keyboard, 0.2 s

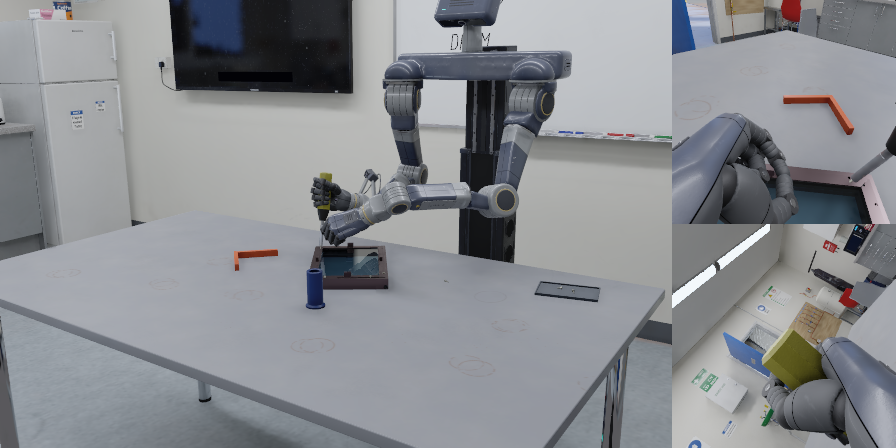R -62 383 1962, -34 -33 -88, -91 -14 40, 0, tips 37 64 103, 20 35 71, 5 34 71, -9 29 68, -21 28 66. L -18 513 1877, -28 74 61, 94 9 32, 0, tips 18 -40 106, 20 -50 107, 6 -44 68, -10 -41 61, -21 -40 55. Base. Camera 602, -1 24 97, 100 2 0

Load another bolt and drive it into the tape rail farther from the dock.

-
